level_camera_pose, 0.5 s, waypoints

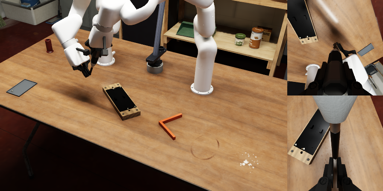R -297 874 1420, 49 79 -38, -62 0 -78, 6. L -223 726 1365, -31 93 21, -91 -22 -35, 30. Camera 1049, 0 58 81, 100 0 0
R426719605549579462438500422006 L444682591469593521409478465030

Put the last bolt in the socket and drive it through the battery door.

R414715609547580463434503425012 L448680594471594519405475482000
